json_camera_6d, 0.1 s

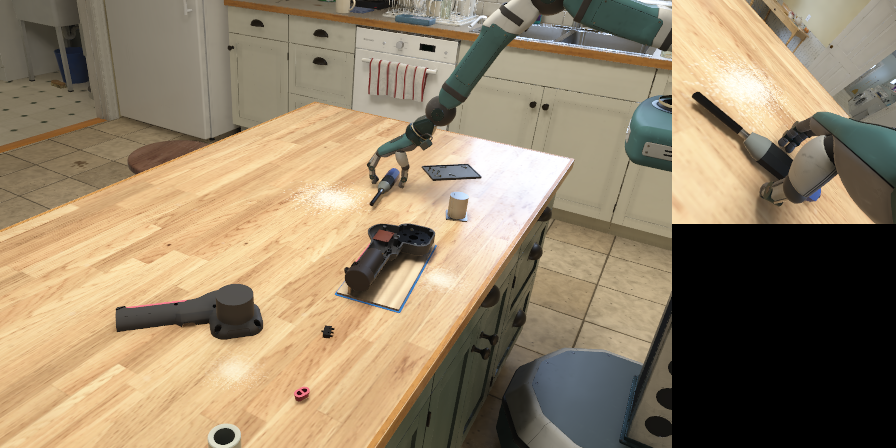R 141 -116 1560, -4 88 47, -93 -21 31, 58, tips 15 10 124, 24 83 125, 7 83 125. Base. Camera 653, 4 -88 -47
{"arm": {"position": [0.141, -0.116, 1.560], "rotation": [-0.377, 0.420, -0.825, -0.925, -0.213, 0.314], "gripper": 0.058, "thumb": [0.015, 0.010, 0.124], "index": [0.024, 0.083, 0.125], "middle": [0.007, 0.083, 0.125]}, "base": [0.000, 0.000, 0.000]}

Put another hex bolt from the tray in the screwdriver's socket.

{"arm": {"position": [0.142, -0.139, 1.548], "rotation": [-0.378, 0.420, -0.825, -0.925, -0.214, 0.314], "gripper": 0.058, "thumb": [0.015, 0.010, 0.124], "index": [0.024, 0.083, 0.125], "middle": [0.007, 0.083, 0.125]}, "base": [0.000, 0.000, 0.000]}
